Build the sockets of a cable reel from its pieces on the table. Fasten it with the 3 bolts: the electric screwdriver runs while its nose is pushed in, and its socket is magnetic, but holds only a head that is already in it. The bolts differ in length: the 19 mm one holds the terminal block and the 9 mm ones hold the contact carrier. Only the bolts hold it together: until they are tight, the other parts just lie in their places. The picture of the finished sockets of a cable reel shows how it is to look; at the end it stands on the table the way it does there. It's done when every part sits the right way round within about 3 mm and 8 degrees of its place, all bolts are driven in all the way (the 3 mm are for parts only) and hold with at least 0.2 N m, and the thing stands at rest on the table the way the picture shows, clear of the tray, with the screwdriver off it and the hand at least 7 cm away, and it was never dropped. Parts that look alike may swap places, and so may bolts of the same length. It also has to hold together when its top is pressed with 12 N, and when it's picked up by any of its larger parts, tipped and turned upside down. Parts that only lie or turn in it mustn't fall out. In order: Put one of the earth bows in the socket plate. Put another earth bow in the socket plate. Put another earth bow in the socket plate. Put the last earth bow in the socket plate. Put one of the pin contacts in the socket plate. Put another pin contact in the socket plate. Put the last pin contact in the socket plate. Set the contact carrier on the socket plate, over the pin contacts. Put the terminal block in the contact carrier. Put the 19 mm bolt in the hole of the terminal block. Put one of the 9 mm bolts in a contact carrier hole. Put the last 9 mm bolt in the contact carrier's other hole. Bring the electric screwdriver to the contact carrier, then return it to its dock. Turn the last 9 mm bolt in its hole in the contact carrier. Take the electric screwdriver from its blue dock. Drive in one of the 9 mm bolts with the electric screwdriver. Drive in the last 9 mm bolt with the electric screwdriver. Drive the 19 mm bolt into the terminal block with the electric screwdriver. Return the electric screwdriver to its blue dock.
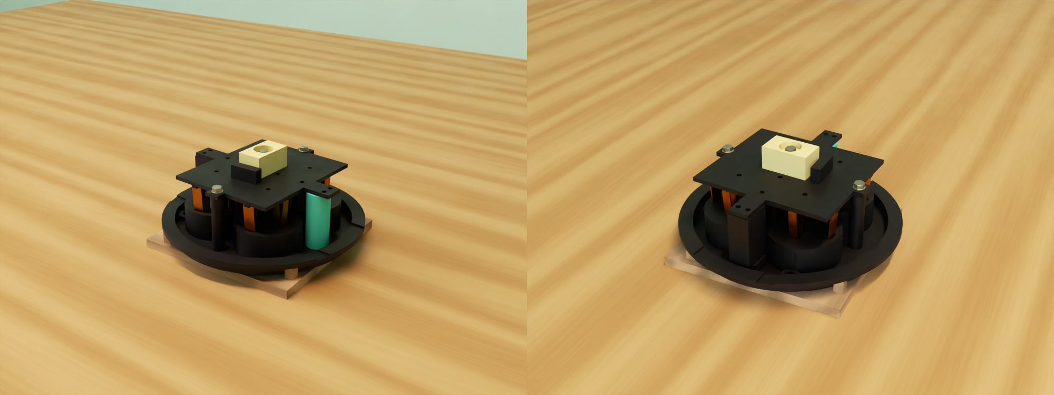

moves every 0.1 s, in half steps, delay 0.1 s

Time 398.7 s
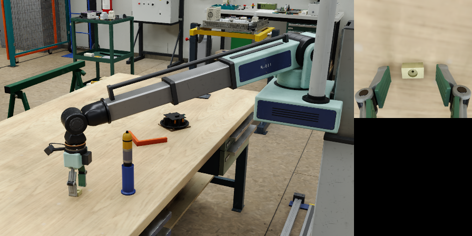C520 R423681565499600500523500597057e445620575

hold
hold
hold
hold
R500500500500500500494
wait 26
R500496500
R500484500
R501470511
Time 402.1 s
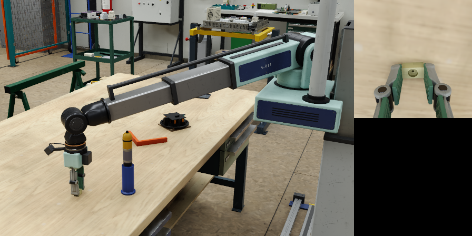C520 R423681565499600500523500597027e445619575

R503456538500496500500
R505450571500492500500
R507450597500488500500
R507456613500488500500
R510462620501486498500
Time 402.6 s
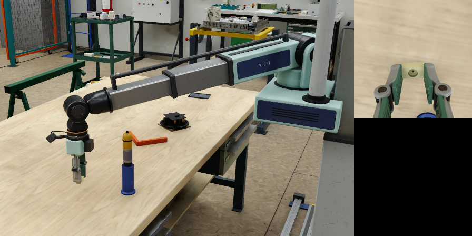C520 R424672577499600500518500598027e447610588

R512466624501486498500
R516468625500486500500
R522472624500486500500
R529476625502484501500
R534482624503484500500
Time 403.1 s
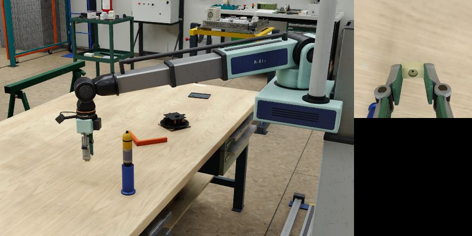C520 R427665604500600500508500600027e452604612

R540486623502484501500
R542488620500484500500
R545490620500484500500
R548492617501484498500
R551496619501484498500
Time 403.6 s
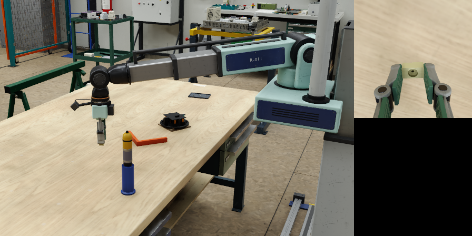C520 R435662630499600500495500600027e461602635

R554496619501484498500
R554498619500484500500
R556498616502484501500
R557500614502484501500
R560500614503484500500
